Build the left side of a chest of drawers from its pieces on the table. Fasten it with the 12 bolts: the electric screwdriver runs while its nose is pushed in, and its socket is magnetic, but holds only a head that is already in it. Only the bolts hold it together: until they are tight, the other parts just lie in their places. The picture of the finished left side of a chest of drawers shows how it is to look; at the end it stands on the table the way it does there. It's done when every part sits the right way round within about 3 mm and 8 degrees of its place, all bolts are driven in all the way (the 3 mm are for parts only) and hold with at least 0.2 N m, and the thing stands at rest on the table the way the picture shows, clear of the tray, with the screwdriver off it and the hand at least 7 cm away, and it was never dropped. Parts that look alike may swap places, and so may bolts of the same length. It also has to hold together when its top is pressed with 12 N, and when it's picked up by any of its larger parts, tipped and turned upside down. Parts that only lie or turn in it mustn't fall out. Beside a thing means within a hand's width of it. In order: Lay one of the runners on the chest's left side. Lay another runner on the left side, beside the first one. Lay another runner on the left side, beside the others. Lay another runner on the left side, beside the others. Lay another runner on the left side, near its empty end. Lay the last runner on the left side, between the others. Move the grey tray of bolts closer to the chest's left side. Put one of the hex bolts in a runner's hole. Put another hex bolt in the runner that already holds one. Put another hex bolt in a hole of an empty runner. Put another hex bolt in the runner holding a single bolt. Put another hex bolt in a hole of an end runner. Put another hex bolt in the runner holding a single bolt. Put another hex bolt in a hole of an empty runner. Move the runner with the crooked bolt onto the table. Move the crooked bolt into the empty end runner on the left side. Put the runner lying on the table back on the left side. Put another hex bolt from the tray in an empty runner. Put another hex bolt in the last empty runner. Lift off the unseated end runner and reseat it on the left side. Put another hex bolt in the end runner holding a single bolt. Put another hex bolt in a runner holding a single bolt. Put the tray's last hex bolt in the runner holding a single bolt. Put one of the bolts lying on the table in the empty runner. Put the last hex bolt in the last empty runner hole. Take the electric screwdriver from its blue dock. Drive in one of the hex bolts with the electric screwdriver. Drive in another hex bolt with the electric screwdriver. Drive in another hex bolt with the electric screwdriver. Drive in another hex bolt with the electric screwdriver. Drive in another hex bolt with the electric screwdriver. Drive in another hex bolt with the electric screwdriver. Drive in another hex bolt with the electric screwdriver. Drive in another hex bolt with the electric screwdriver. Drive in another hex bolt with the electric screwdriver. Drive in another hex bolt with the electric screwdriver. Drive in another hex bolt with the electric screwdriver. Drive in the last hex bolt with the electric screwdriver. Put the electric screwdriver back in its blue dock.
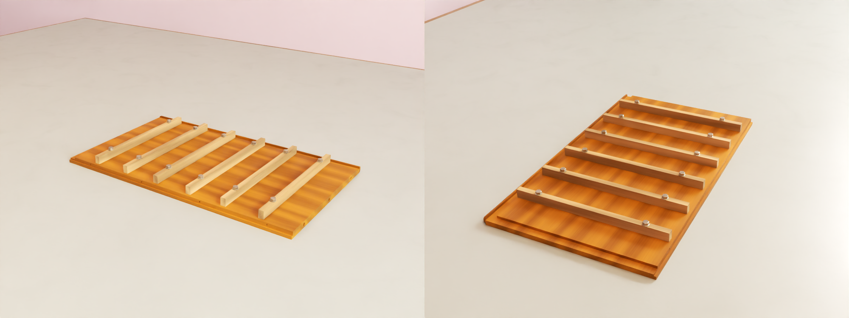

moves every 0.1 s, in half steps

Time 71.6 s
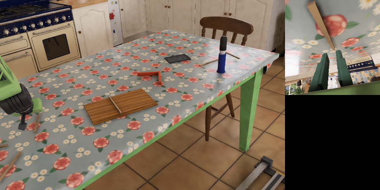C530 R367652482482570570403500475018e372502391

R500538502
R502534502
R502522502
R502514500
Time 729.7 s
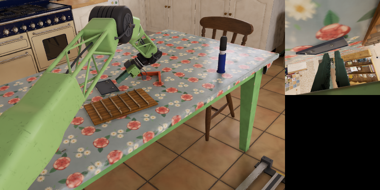C530 R451652545419556483520500402012e468554465

R465518493
R467518493
R477516494
R487512496
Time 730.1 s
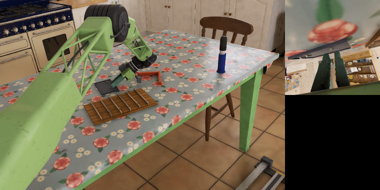C530 R444656544419556483521500402012e465553466

R493510497
R496508499
R498506498
R500504498
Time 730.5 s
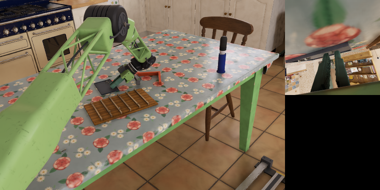C530 R442658544419556483520500402012e464554466

R500504500
hold
hold
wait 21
R500500500500500500488
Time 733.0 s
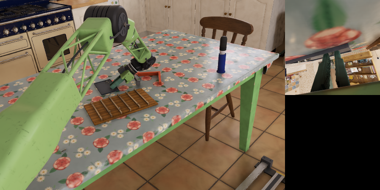C530 R442659543419556483520500402012e464554466

hold
hold
hold
hold
